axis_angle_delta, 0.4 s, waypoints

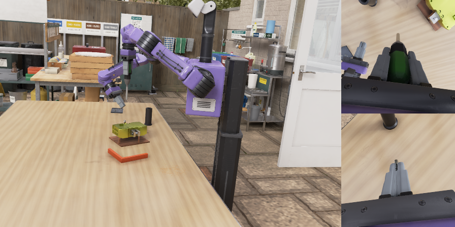R 516 -230 850, -62 26 -74, 39 92 0, 2. L 460 -63 1079, 0 0 -100, 28 96 0, 32. Base. Camera 132 1656 1320, 4 -97 -25, -100 -6 7

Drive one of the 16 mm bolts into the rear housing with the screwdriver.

right position: -1.2 5.9 1.1; rotation: 0.27 0.32 -0.91 33.0; gripper: 0.3
left position: 5.3 4.9 -1.8; rotation: 0.45 -0.15 0.88 1.2; gripper: 2.6
base: 0.0 0.0 0.0
